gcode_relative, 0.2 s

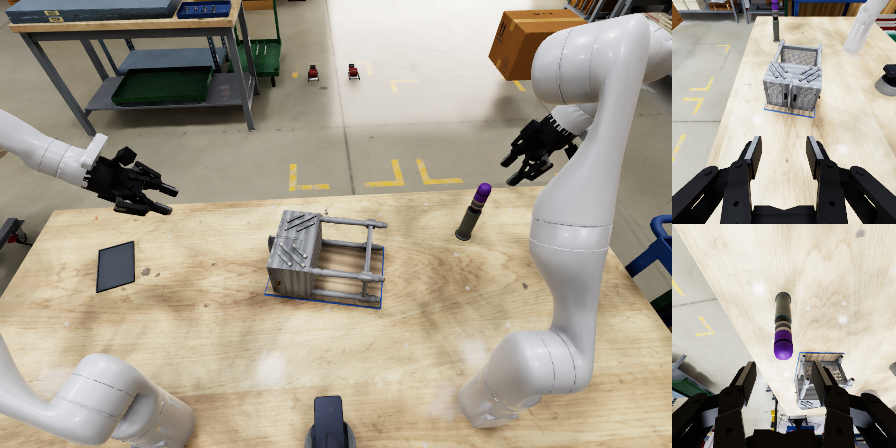R 511 -476 268, 6 38 -92, -99 17 0, 62. L 471 347 264, 0 -79 -62, -100 0 0, 50. Camera -84 -5 821, 63 -4 -77, -7 -100 0

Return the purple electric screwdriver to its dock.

T1 G91 G1 X-0.5 Y-1.4 Z4.9
